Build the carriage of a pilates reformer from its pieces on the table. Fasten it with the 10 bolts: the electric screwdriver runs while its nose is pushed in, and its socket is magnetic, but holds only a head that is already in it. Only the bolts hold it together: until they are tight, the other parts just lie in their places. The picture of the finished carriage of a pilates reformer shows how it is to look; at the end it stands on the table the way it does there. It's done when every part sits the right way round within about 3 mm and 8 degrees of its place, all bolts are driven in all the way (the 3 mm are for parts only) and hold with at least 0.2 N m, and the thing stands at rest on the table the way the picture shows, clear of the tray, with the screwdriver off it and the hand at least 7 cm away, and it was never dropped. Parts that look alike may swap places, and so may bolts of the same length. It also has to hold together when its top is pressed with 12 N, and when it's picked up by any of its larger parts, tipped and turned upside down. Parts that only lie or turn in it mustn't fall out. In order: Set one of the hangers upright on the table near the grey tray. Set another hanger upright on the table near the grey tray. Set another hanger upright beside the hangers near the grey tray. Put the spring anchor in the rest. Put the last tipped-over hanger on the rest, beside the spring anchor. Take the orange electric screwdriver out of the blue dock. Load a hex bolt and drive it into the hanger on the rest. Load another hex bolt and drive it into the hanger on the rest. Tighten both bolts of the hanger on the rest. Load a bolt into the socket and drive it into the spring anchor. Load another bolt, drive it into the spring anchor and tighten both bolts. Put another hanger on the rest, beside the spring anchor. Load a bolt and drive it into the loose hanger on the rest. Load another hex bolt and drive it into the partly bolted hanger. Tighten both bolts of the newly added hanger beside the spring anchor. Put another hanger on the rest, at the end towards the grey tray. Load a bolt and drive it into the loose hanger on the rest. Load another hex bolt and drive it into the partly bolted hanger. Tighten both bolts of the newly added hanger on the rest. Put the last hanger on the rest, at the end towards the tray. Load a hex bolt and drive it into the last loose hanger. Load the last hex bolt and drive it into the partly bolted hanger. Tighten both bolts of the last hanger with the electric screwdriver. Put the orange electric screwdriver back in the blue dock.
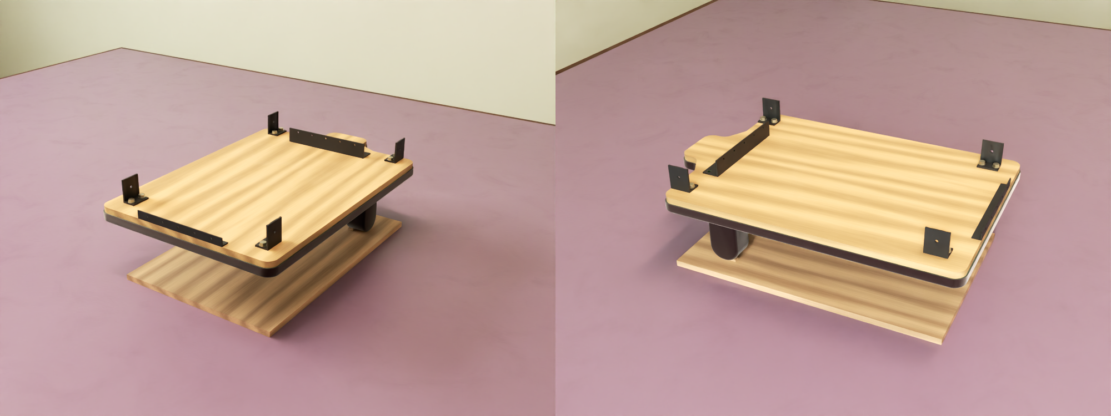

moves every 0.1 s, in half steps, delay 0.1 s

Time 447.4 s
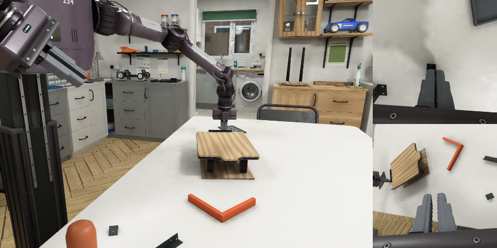C514 R452511375562564545488564424007e332466343 L546594564500600500600500499001e485480550

L498502500
hold
hold
hold
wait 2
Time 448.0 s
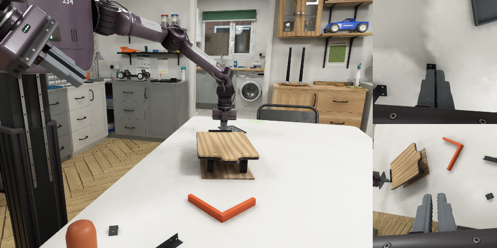C514 R452511375562564545488564424007e332466343 L546594564500600500600500499001e485481550

hold
hold
L498502500500500498514
L498502500500500498509
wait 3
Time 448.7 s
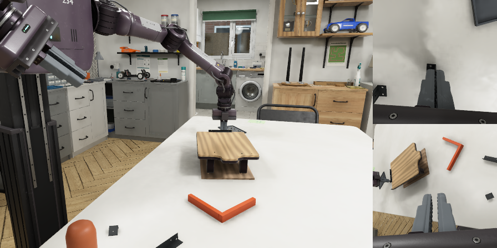C514 R452511375562564545488564424007e332466343 L546594564500600500600500499006e485481550

hold
L498494500500500500500
L496490498
L496482498
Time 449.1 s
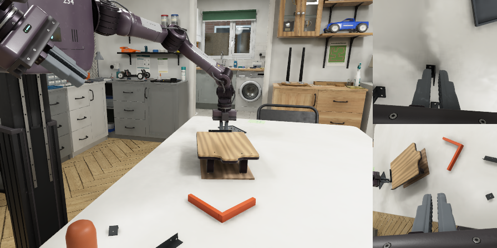C514 R452511375562564545488564424007e332466343 L546594564500600500600500499010e484480551

L498466500
L500452500
L498452498
L496462498
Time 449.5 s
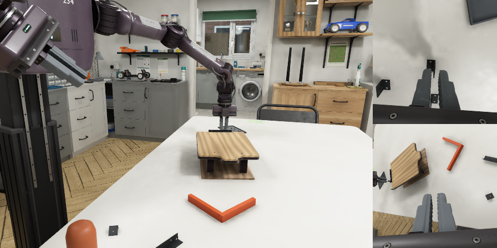C514 R452511375562564545488564424007e332466343 L546588564500600500600500499010e483477553

L498478500
L498492500
hold
hold
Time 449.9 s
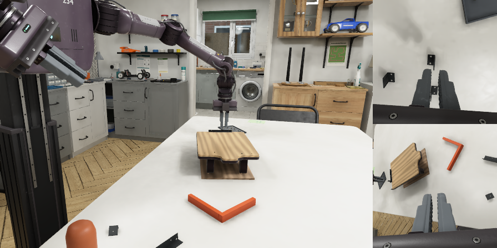C514 R452511375562564545488564424007e332466343 L546583564500600500600500499010e481475555

hold
hold
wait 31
R496500500
R498506500500502502500
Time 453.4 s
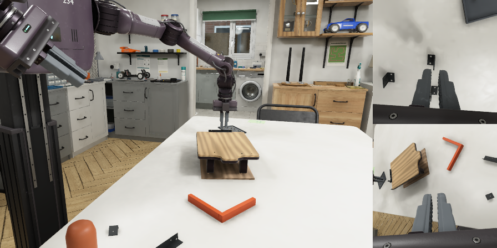C514 R452511375562564545488564424007e332466343 L546583564500600500600500499010e482475555

R498512500502506506540
R500522498506510512540
R504530496508514518540
R508538494508518522540
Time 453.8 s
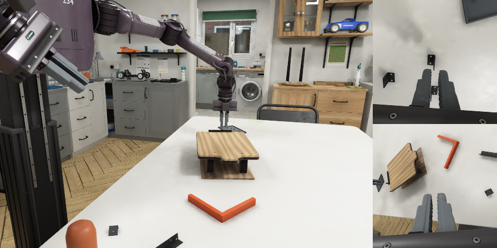C514 R453515375560567543480565427007e334466342 L546583564500600500600500499010e482475555

R510542494508522524540
R514542494508524524532
R516540492508524524500
R520536492508524522500e554492483
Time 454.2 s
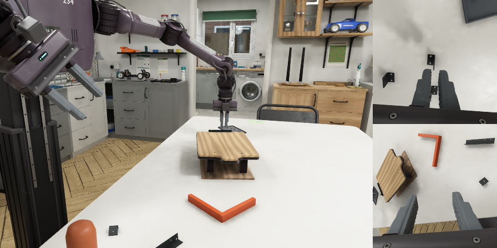C514 R456524374554575539456564437050e342466339 L546583564500600500600500499010e482475555

R522534490506524522500
R522536490506524522500
R522534492506526522500
R524530490506526522500e560496493
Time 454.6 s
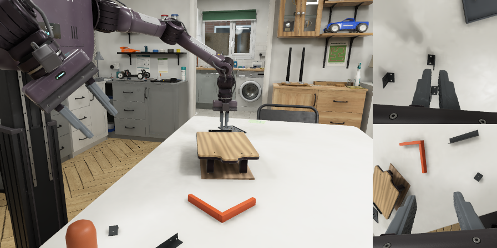C514 R462532372547581534435558451050e354466335 L546583564500600500600500499010e482473554

R526530490504526522500 Le500506500
R526532490504528520500e562498497
R524532490504528520500 Le502504498
R524530490502526520500e562498503
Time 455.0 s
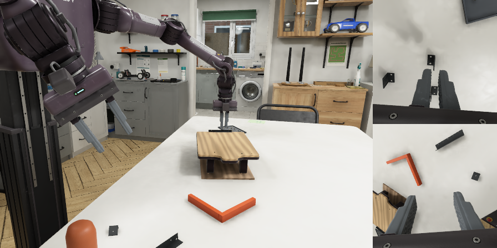C514 R469540369539588527416546471050e369466334 L546583564500600500600500499010e482473555

R524534490502528520500 Le502506498
R526530490502528518500e560504507
R520536492502528518500 Le508498492
R516538490500530518500
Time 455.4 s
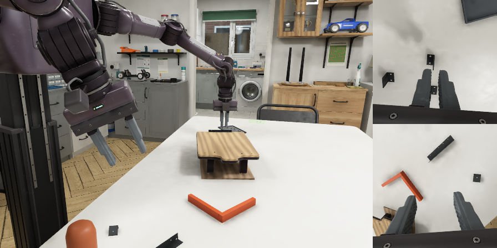C514 R474548368530593522406533491050e382466336 L546584564500600500600500499010e481475556

R518532490500530516500
R514540492500530518500
R518538492498530516500
R514540492498530516500
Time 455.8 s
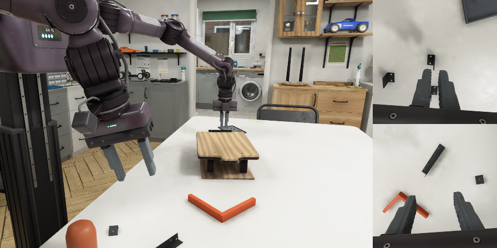C514 R479557366522596516403520513050e393468339 L546583564500600500600500499010e481474555

R510540492496530516500
R508540492496530514500
R506542494496530514500
R504542496496530514500
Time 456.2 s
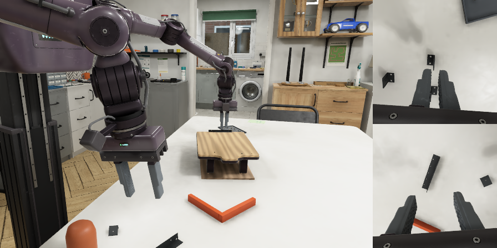C514 R481566364513599509407509535050e403473344 L546583564500600500600500499010e481474555

R504542498494532514500
R502542496494532512500
R500540496494530512500
R498536498494526510500
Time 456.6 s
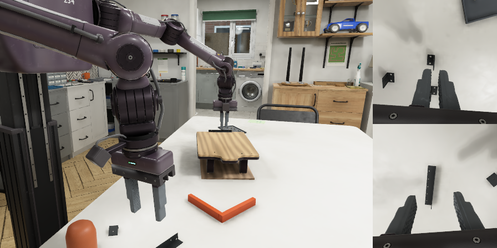C514 R482576363504600503417502556050e411478350 L546583564500600500600500499010e481474556

R496530500494522508500
R496520498496516506500
R498512498498510504500
hold
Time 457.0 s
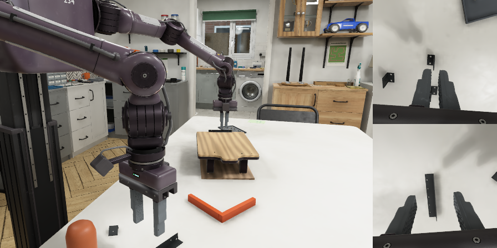C514 R483580363500600500425500566050e415481353 L546583564500600500600500499010e481474556

hold
hold
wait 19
R498504500500500500463
R498514500
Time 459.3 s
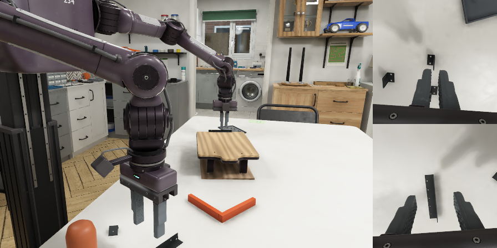C514 R483581363499600500425499567050e416482354 L546583564500600500600500499010e481474556

R496528500
R498544498
R498548498
R498542500
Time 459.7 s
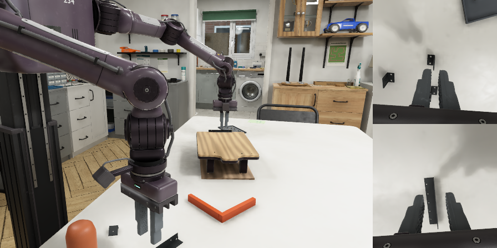C514 R483589363499600500425499567014e417486357 L546583564500600500600500499010e481474556

R498532500
R498524500
R498518500
R498512500
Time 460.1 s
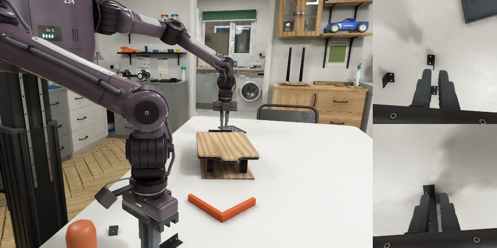C514 R483596363499600500425499567013e419490360 L546583564500600500600500499010e481474556

R498508498
R496504498
hold
R496500500500500498487
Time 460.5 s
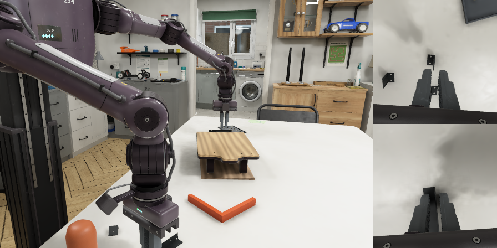C514 R483598363499600500425499566013e419491360 L546583564500600500600500499010e481474556

hold
hold
hold
hold
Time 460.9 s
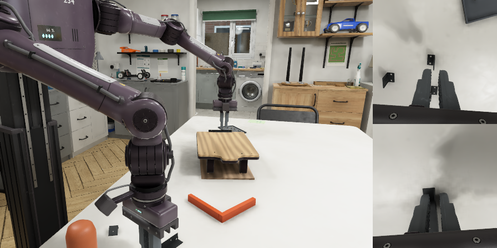C514 R483598363500600500425500566012e418491360 L546583564500600500600500499010e481474556

hold
hold
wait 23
R496496500
R496492500
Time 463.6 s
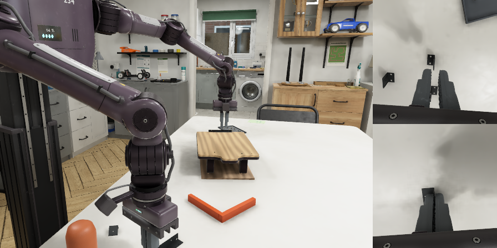C514 R483598363500600500425500566001e418491360 L546583564500600500600500499010e481474556

R498484500 L494494494500500500505
R498474502500494498500 L490486484498498500500
R498466504502488496500 L484476472494494500500
R498460504504482492500 L475464458492492502500
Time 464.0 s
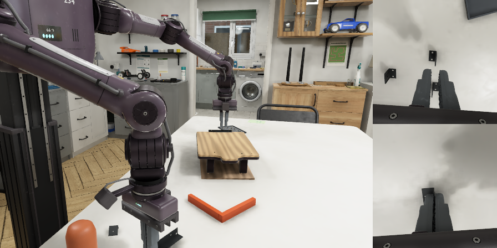C514 R483593363501600500422501563001e417488357 L545581561500600498600500501010e479472558

R498456506506476490500 L469454445490490502500
R498456508508472488500 L467450433486488502500
R498456510508470486500e478470472 L465450427486486504500
R498456512506468486500 L461454423486486504500
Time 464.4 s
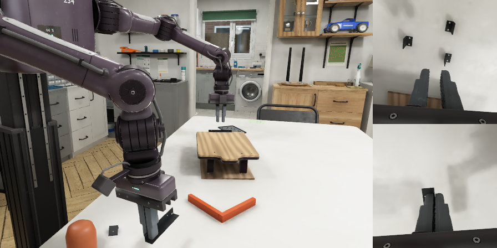C514 R483583365509599506411506546001e410482350 L538571547499599489599502510015e472469565

R500456514504468486500 L461456421486486504500
R502456516504470486500 L463458419486486506500
R502454516504470486500 L463458419484488506500
R498456516504470484500 L459458419484488506500
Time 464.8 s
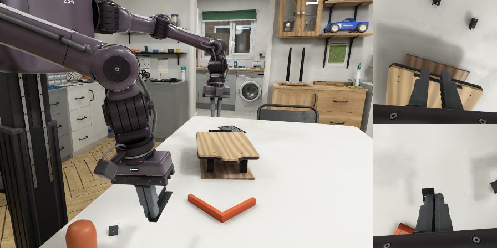C514 R484575368517598511405513527001e406477346 L531563531497598480598507518015e468468568

R498456518502470484500 L457456419486486506500
R496458522502470484500 L457458417486486506500
R500458524502470482500 L459460417486488506500e494506502
R498460522500470482500 L457462417486488506500
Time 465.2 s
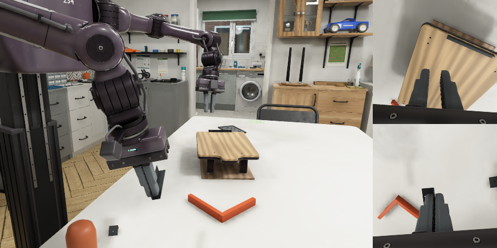C514 R484565373527595518404527502001e398473341 L521553511495595468595514528015e463468571

R498458522500472482500e480480490 L455462419486488508500
R498456522500472482500 L457460419486488508500e504502498
R498460522500472482500 L461460417486488508500
R496460522498472482500e480486492 L461462417486488508500
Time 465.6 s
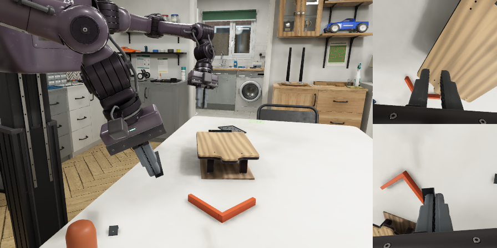C514 R484557377533591523409538483001e394470339 L513546495494591460591522535015e462467571

R500456522498472480500 L460460415486488508500
R496460524498472480500 L459460417486488508500
R496460524496474478500 L459460417486488508500
R498460526496474478500 L457462417486488510500
